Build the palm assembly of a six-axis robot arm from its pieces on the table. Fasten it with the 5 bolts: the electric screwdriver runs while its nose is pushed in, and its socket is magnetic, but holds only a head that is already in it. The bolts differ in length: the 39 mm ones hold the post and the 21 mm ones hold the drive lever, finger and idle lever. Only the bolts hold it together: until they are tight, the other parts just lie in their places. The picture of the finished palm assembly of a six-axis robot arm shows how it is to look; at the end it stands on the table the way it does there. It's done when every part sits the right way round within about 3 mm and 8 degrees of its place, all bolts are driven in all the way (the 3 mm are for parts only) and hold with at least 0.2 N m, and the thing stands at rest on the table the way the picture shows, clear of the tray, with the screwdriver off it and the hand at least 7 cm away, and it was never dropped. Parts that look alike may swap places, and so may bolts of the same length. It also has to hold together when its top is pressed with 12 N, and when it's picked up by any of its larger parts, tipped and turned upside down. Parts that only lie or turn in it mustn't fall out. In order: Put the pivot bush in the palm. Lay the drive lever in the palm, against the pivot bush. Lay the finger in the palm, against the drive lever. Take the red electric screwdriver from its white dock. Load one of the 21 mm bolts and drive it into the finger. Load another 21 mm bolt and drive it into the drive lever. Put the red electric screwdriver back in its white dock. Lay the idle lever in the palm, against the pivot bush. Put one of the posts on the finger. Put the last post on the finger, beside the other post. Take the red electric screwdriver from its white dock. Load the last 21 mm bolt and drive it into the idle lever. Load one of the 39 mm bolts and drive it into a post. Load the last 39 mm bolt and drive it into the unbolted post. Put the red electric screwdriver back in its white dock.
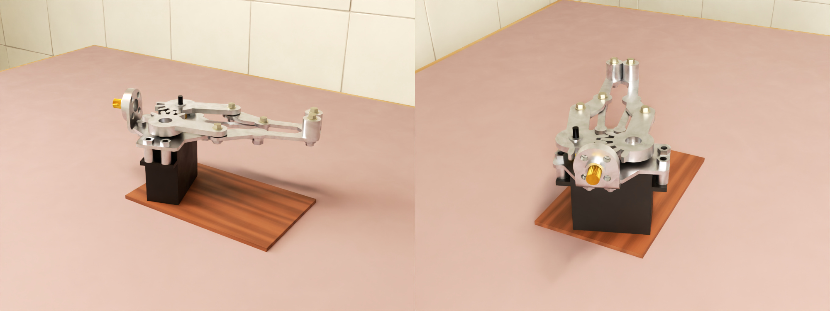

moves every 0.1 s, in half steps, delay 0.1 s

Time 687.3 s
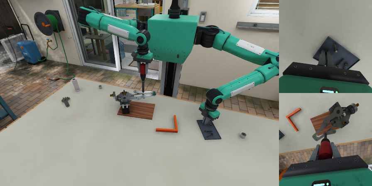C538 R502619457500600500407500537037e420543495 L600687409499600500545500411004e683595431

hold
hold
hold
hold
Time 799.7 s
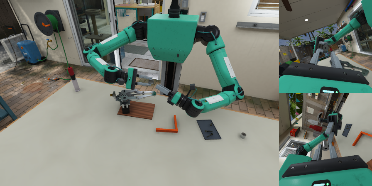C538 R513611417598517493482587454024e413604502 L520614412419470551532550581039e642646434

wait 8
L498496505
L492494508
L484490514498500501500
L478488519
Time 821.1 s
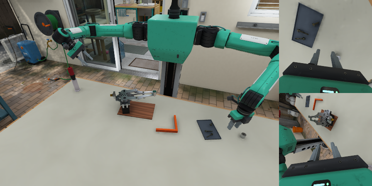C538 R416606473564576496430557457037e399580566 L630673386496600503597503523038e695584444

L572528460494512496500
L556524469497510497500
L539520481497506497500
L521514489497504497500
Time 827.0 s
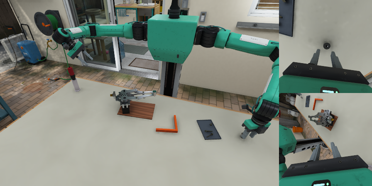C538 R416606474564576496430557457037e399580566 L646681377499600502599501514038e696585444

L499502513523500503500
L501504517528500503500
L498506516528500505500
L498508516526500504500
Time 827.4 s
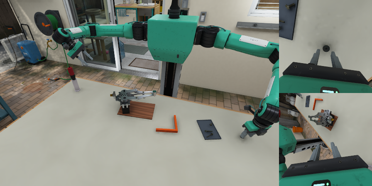C538 R416606473564576496430557457037e399580566 L646682379497598518599500514038e693586440

L498510516521500502500
L499512513513500501500
L500510509507500501500
L501506506
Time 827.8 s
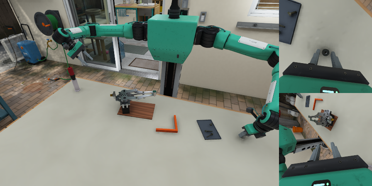C538 R416606473564576496430557457037e399580566 L646684382495594533599500514038e689589436

L502504504
L501502502
hold
L501498502500500500479
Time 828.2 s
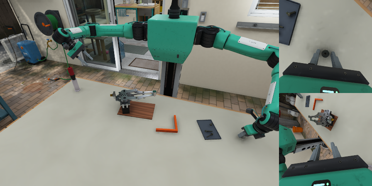C538 R416606474564576496430557457037e399580566 L646686383495594534599500514038e689589436

L501498502
hold
hold
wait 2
L501498502500500500490
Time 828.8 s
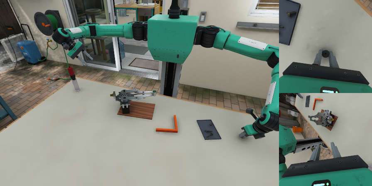C538 R416606473564576496430557457037e399580566 L646686383495594534599500514024e689589436

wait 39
R499500503498500501525 L500496500
R494502507497498503500 L498490501
R486504513496494506500 L493484505
R478506519493490510500 L486476513
R469512524490486513500 L472470521
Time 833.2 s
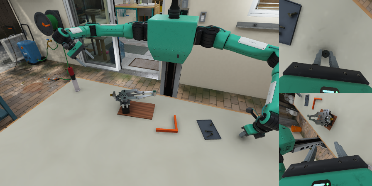C538 R414607474563578496429554455062e399580567 L645684383495594534599500514024e689589436

R457516532489480516500 L452466530
R448520536486476519500 L434466540
R442524541485474522500 L422468547
R438524543484472524500 L418470551e492492491
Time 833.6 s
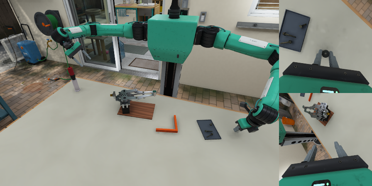C538 R406611480554584497431543441062e400580571 L635678389495594534599500514024e690587437

R438522543487470525500e507496525 L417472554
R438524543487468525500 L417474554e485496480
R438526543489468525500e509504525 L417474554
R436522543491468524500 L417470554500502500500
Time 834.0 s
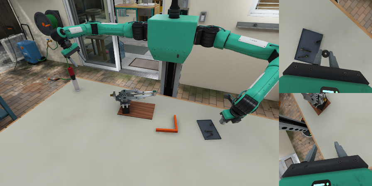C538 R392616489539592498440524423062e402579577 L618672400495594534599500514024e688586435

R437522545492468526500 L417474556
R437524545492468526500 L417476554
R438522543493468525500 L418472551
R440522542497468523500 L415472550
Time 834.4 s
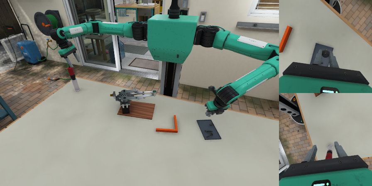C538 R378621498523597499457509410062e404577583 L600667411496594533599499513024e683586429

R443518538496470521500 L416474552
R449516533498472521500 L417474554
R459514531499476518500 L417474554501502502500
R469510524499482513500 L417474554e430500454
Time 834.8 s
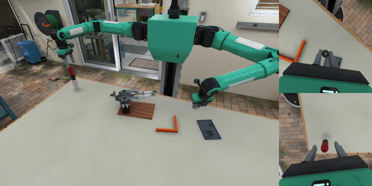C538 R365626506508600500478502403062e406576588 L581661422496594533599499513024e672587421

R479506518500488509500 L418474551
R488504512501492506500 L418472551
L418472553
R501498502 L418474553
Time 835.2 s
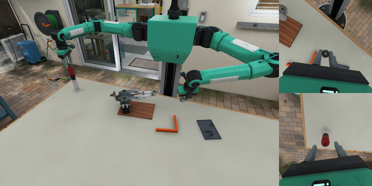C538 R360628510501600500488501401062e407576590 L563656433496594534599500512024e657587412

L418474553e405494467
L416474552
L418474551500502500500
L420478551
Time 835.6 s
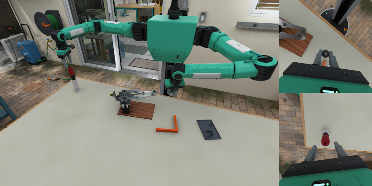C538 R360628510500600501488501401062e407576590 L545650444496594534599500512024e637586404

L421488550
L427500547
L439512540e421508500
L455520531
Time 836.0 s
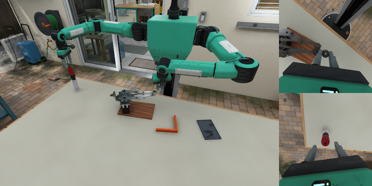C538 R360629510500600501488501401062e407576590 L528648455497594534599499511024e615587402

L472520521
L486518513
L495508504
hold
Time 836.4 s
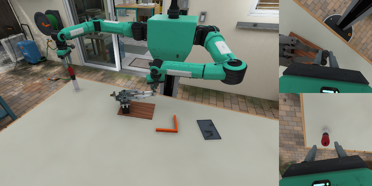C538 R360629510500600501488501401062e407575590 L520652459497594534599499511024e606589402

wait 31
L503500501
hold
L504502498
L505504496
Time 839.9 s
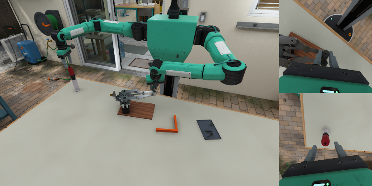C538 R360628510500600501488501401062e407576590 L520653459497594534599499511024e606590402

L504506494
L504506494
L503504497
L503504497
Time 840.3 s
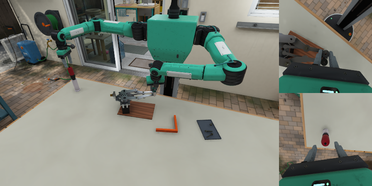C538 R360628510500600501488501401062e407576590 L520654458497594534599499511024e607590403

L504504498
L502504499
L503504501
L503504501
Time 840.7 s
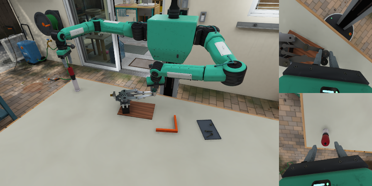C538 R360628510500600501488501401062e407576590 L520655458497594534599499511024e607591403

hold
L503498501
hold
hold
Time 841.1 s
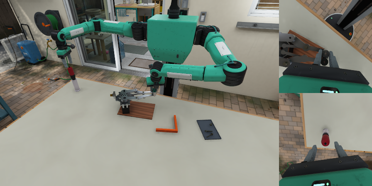C538 R360628510500600501488501401062e407575590 L520655457497594534599499511024e607591403

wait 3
L503498501500500500514
L503498501500500500508
hold
hold
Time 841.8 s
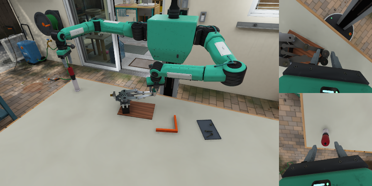C538 R360628510500600501488501401062e407576590 L520655457497594534599499511036e607591403

hold
L503496501
L504492498
L503484497
L503476492
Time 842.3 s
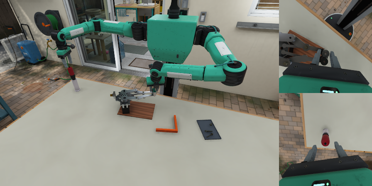C538 R360628510500600501488501401062e407576590 L520655457497594534599499511032e607591403

L504470489
L506468489
L505472491
L502480495
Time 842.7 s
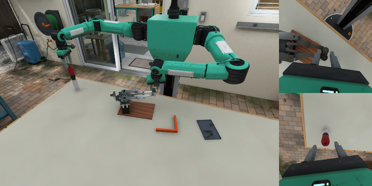C538 R360628510500600501488501401062e407576590 L521649455497594534599499511032e609588402

L501488497
hold
hold
hold
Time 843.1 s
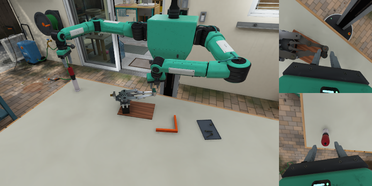C538 R360628510500600501488501401062e407576590 L521646454497594534599499511032e609586402

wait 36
L503498501500500500481
L510496498499496498500
L520494491498488496500
L538494481497476493500
L554498474495464489500
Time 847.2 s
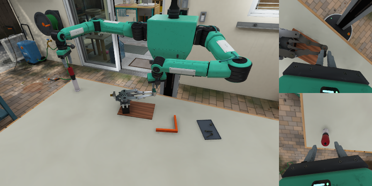C538 R360629510500600501488501401062e407575590 L522646453497594533599498515013e611586402

L569506468494454485500
L579514461493446484500e577482506
Re498502495 L586524456492442482500
L587530455492440482500
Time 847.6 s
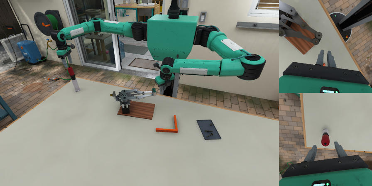C538 R360628510500600501488501401062e407576590 L536647446496596528588490546013e626582402

L587536455493440484500
L586540458491442484500
L586538456492440486500
L586538456492440486500
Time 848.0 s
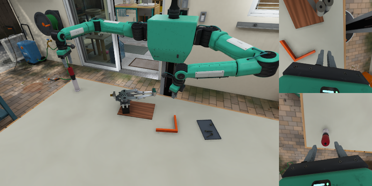C538 R360628510500600501488501401062e407576590 L554655437497598521558484580013e645582406

L586538456492440486500
L586536456491440489500
L587536455492438491500e576502543
L588536457492438491500
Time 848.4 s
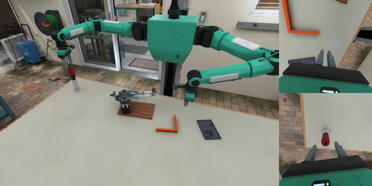C538 R360628510500600501488501401062e407576590 L572663427498599515515486598013e662584414

L586536458490440491500
L584538459490440493500
L584538459490438493500
L582538458491440495500
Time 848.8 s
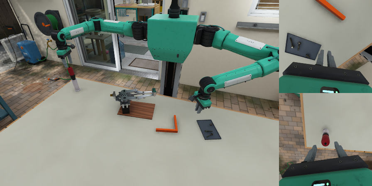C538 R360629510500600501488501401062e407575590 L590671418499600508470492595013e677585425

L575534461490446498500
L566530467492454497500
L550520476495466498500
L532514484496478500500
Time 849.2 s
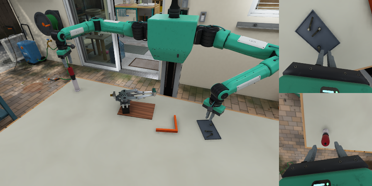C538 R360628510500600501488501401062e407575590 L606679409500600502434499576013e687586434

L518506492496488500500
hold
hold
hold
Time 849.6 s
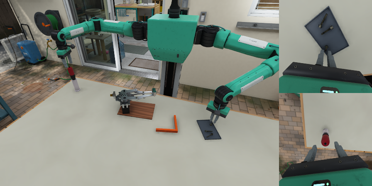C538 R360628510500600501488501401062e407575590 L610681407500600500427500568013e689587436

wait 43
R503500501 L500502500
R503504501 L500506500
R501510502 L500510500
R501516502 L500514500503500501500
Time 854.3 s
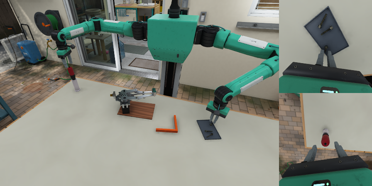C538 R360629510500600501488501401062e407575590 L610682407500600500427500568013e689587436

R501522502 L500516500e491500489
R503528501 L500516500
R503532501497500499500 L503512501
R502536504 L503508501
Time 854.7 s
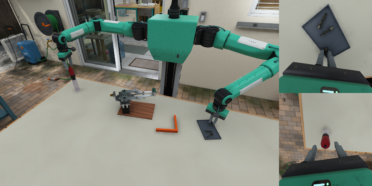C538 R360634510500600501488501401062e407575590 L609685407500600501427499568013e687587434

R502536504 L503504501
R503536501 L501502502498500501487
R503534501
R503528501 L503498501500500500500
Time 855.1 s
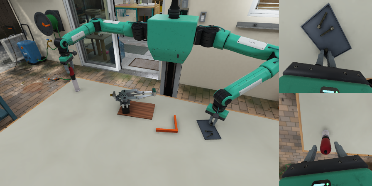C538 R360642510501600500488500401062e407575590 L610686407500600500427499568006e687588434

R503520501 L503498501
R503516501
R501512502 L500500500
R501508502 L498498501
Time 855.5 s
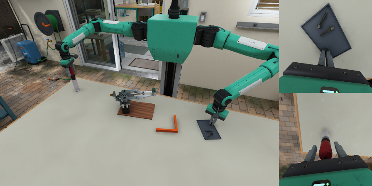C538 R360648510501600500488500401062e407576589 L610686407500600500427500568004e687588434

R503504501 L494498501
R503500501500500500460 L491498500
R503498501500500500460 L493500499
R501498502500500500460 L496500500
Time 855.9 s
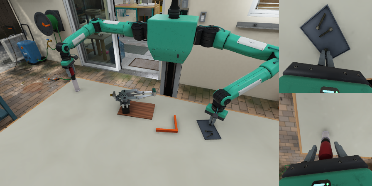C538 R360649510501600500488500401062e406576589 L608686406500600500427500568004e686588433

R501498502500500500460 L498498501
R501498502 L498498501500500500515
L501498502500500500505
hold
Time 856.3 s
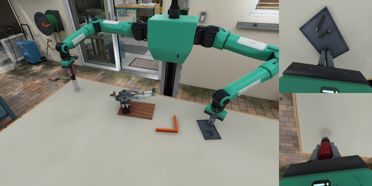C538 R360649510501600500488500401037e406576589 L607686406500600501427500568013e686588433

L503500501
L501502502
L501504502
L501504502
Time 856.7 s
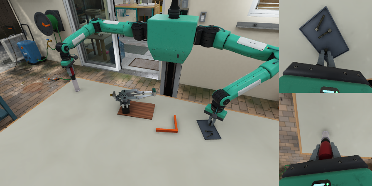C538 R360649510501600500488500401037e406576589 L607687406500600501427499568009e686588433

hold
hold
L503500501500500500491
hold
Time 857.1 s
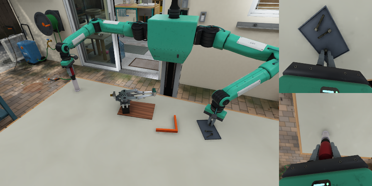C538 R360649510501600500488500401037e406576589 L607687406500600501427499568009e685589432

hold
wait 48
R501492502 L500496500
R501486502 L500492500
R501470502 L499486503501500502500
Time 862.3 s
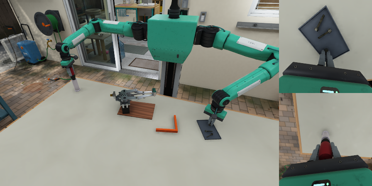C538 R360649510501600500488500401037e406576589 L607687406500600501427500568004e685589432

R503454501 L497482503502502504500
R504436500 L488478503501506506500
R503424501 L478476505502510510500
R503416501 L468472507504512514500
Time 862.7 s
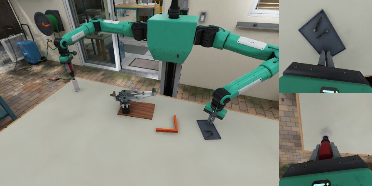C538 R360639510501600500488500401037e407575590 L605683407497600501429497570004e686588433

R504412500498498501500 L460472509505514517500
R515416495498490501500 L451472513507518521500
R529428487500478500500 L444474516507522525500
R548442475501464502500 L439474516505524526500e487496486
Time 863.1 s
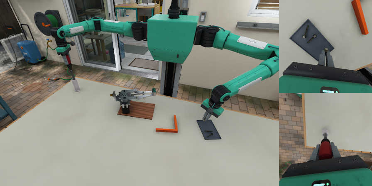C538 R361622509501600499493499400036e407574591 L596677409484599507439485578004e686587433

R564456466501450502500 L437474515506524528500
R578470459500438500500 L438472514506522528500
R587476453500430500500 L438472514504522529500
R592480451498426501500 L439472516502522530500
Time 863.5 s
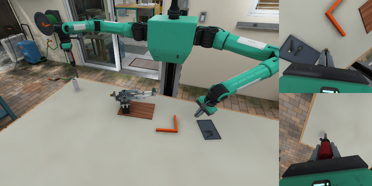C538 R375614502500600500532500405037e406576589 L582672412467593515457471586004e684587430

R592482451497426499500 L438472514500522530500
R595482452499426498500 L438472514500520530500
R594480450500426500500 L439472516499520529500
R594482450498426501500e482504449 L439472516498520529500
